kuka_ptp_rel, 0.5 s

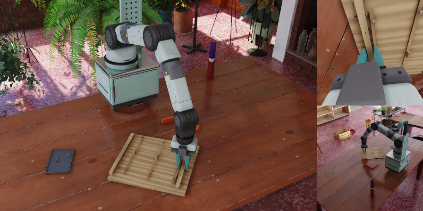R joints -2 65 -2 79 3 36 42, 568 -25 35, 0 0 -100, -68 -73 0, 24. Camera 1553 -698 1068, -73 42 -54, 48 88 2

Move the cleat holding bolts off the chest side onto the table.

PTP_REL {A1 0.00, A2 0.52, A3 0.00, A4 -0.32, A5 0.02, A6 -0.20, A7 -0.01}
